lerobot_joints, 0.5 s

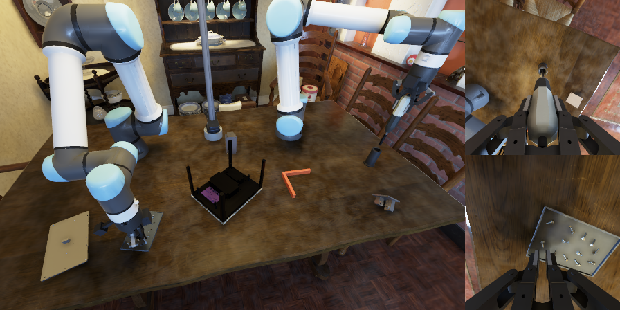R joints -3 18 118 136 89 -99, 571 -309 805, -1 2 -100, -100 -10 0, 10. L joints -60 -13 107 94 90 -132, 378 695 1067, 0 -1 -100, 95 30 0, 32. Camera 957 -89 1446, -74 15 -66, 20 98 0
{"right_j1.pos": -3.2, "right_j2.pos": 18.1, "right_j3.pos": 117.9, "right_j4.pos": 135.9, "right_j5.pos": 89.1, "right_j6.pos": -98.7, "right_grip.pos": 12, "left_j1.pos": -59.6, "left_j2.pos": -12.5, "left_j3.pos": 106.9, "left_j4.pos": 94.1, "left_j5.pos": 89.9, "left_j6.pos": -131.9, "left_grip.pos": 38}

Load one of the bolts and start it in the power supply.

{"right_j1.pos": -3.9, "right_j2.pos": 19.4, "right_j3.pos": 118.4, "right_j4.pos": 137.3, "right_j5.pos": 88.5, "right_j6.pos": -101.8, "right_grip.pos": 12, "left_j1.pos": -59.6, "left_j2.pos": -12.5, "left_j3.pos": 106.7, "left_j4.pos": 93.9, "left_j5.pos": 89.9, "left_j6.pos": -131.9, "left_grip.pos": 26}
